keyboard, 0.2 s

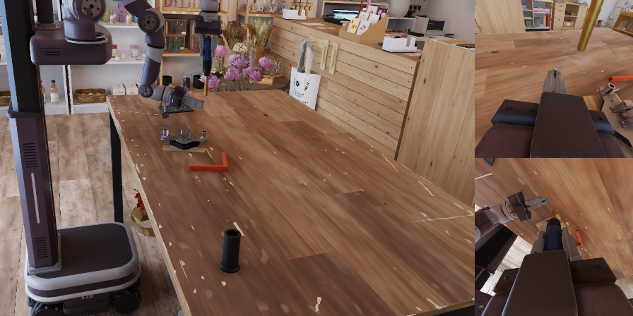R -90 331 1729, 0 100 0, 99 0 -16, 33. L -112 551 1769, 98 19 -10, -11 8 -99, 3. Base. Camera 1426, 3 40 91, 100 -7 0

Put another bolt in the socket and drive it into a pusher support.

R> x10 L> d8 r6 s32 k4 e2 l3 x3
